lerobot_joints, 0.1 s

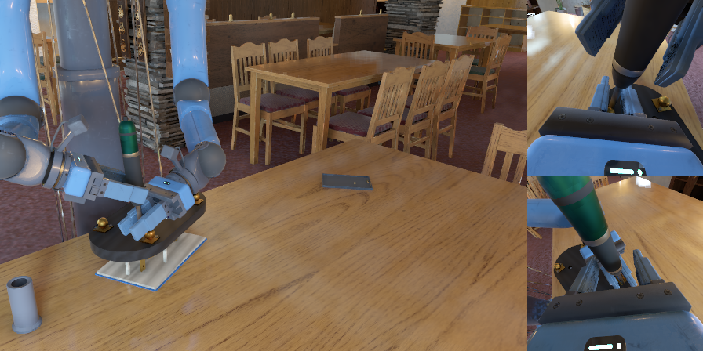R joints 15 10 91 67 -100 97, 516 -119 212, 14 90 -41, 99 -14 3, 62. L joints -22 10 76 67 -51 96, 525 -133 137, 29 -89 -35, -96 -28 -8, 24. Torso joints 724. Base. Camera 1291 -403 573, -74 55 -38, 58 81 3
{"right_j1.pos": 14.6, "right_j2.pos": 10.1, "right_j3.pos": 91.4, "right_j4.pos": 67.2, "right_j5.pos": -99.8, "right_j6.pos": 96.5, "right_grip.pos": 66, "left_j1.pos": -21.7, "left_j2.pos": 9.5, "left_j3.pos": 75.9, "left_j4.pos": 67.0, "left_j5.pos": -51.5, "left_j6.pos": 96.1, "left_grip.pos": 25, "t1.pos": 724.4, "forward.pos": 0.0, "left.pos": 0.0, "turn_left.pos": 0.0}

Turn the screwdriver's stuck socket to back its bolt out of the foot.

{"right_j1.pos": 14.6, "right_j2.pos": 10.1, "right_j3.pos": 91.4, "right_j4.pos": 67.2, "right_j5.pos": -99.8, "right_j6.pos": 96.5, "right_grip.pos": 66, "left_j1.pos": -19.8, "left_j2.pos": 13.4, "left_j3.pos": 71.2, "left_j4.pos": 68.1, "left_j5.pos": -60.7, "left_j6.pos": 91.8, "left_grip.pos": 25, "t1.pos": 724.4, "forward.pos": 0.0, "left.pos": 0.0, "turn_left.pos": 0.0}
